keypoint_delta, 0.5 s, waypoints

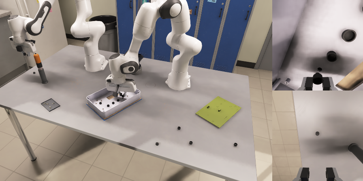R -845 702 1430, 0 100 0, 93 0 -37, 27. L -95 835 1088, 13 99 -5, -94 14 31, 16. Camera 880, 0 59 81, 100 1 0

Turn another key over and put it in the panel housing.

R504623511501500498501500498 L500500500515498495486502505
